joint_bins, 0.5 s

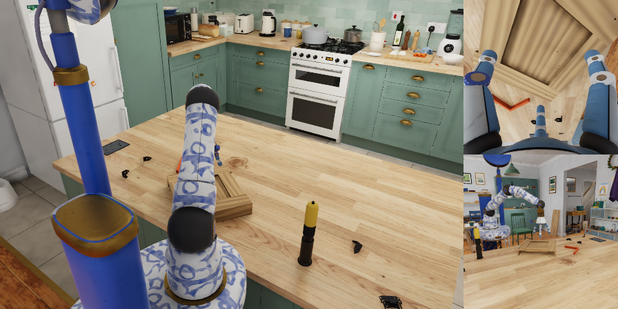R joints -31 48 13 73 -11 60 -100, 502 360 148, 0 1 -100, -83 56 0, 142, tips 0 -82 147, 71 41 147, -71 41 147. Torso joints 529. Base. Camera -381 -432 868, 71 51 -49, 58 -81 0

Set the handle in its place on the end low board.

129 124 129 127 129 134 127 244 128 134 130 121 124 130 135 124 130 128 128 128 128
